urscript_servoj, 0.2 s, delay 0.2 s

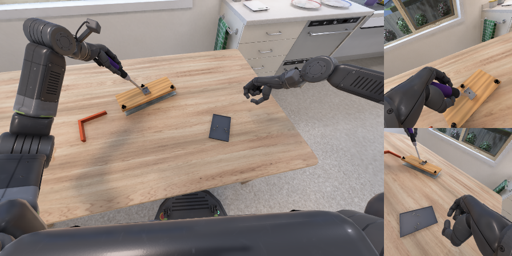R joints 112 71 -116 104 112 -41 -2, 482 -270 155, -13 28 -95, 87 49 2, 2, tips 17 35 106, 18 59 107, 6 43 74, -10 40 66, -22 39 60. L joints 62 39 -27 89 48 -82 40, 627 277 222, 11 -31 -94, -98 -21 -5, 23, tips 15 -27 123, 24 -65 125, 6 -66 125, -10 -42 57, -22 -42 51. Torso joints 242. Base. Head -3 53. Camera 109 -5 555, 53 -4 -85, -6 -100 0
servoj([1.9611, 1.2335, -2.0215, 1.8143, 1.9634, -0.7171, -0.0286]) # right
rq_move(251) # right
set_thumb([0.017, 0.035, 0.106]) # right
set_index([0.018, 0.059, 0.107]) # right
set_middle([0.006, 0.043, 0.074]) # right
set_ring([-0.010, 0.040, 0.066]) # right
set_little([-0.022, 0.039, 0.060]) # right
servoj([1.0779, 0.6831, -0.4734, 1.5532, 0.8392, -1.4392, 0.7039]) # left
rq_move(194) # left
set_thumb([0.015, -0.027, 0.123]) # left
set_index([0.024, -0.065, 0.125]) # left
set_middle([0.006, -0.066, 0.125]) # left
set_ring([-0.010, -0.042, 0.057]) # left
set_little([-0.022, -0.042, 0.051]) # left
set_torso([0.242])
set_base([0.000, 0.000, 0.0000])
set_head([-0.0590, 0.9224])

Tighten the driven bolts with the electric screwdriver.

servoj([1.9610, 1.2338, -2.0220, 1.8148, 1.9623, -0.7164, -0.0271]) # right
rq_move(252) # right
set_thumb([0.018, 0.035, 0.106]) # right
set_little([-0.021, 0.039, 0.060]) # right
servoj([1.0890, 0.6775, -0.4813, 1.5496, 0.8317, -1.4467, 0.7042]) # left
rq_move(234) # left
set_thumb([0.016, -0.048, 0.116]) # left
set_index([0.022, -0.053, 0.121]) # left
set_middle([0.006, -0.056, 0.121]) # left
set_ring([-0.010, -0.043, 0.056]) # left
set_little([-0.021, -0.041, 0.051]) # left
set_base([0.000, 0.000, -0.0004])
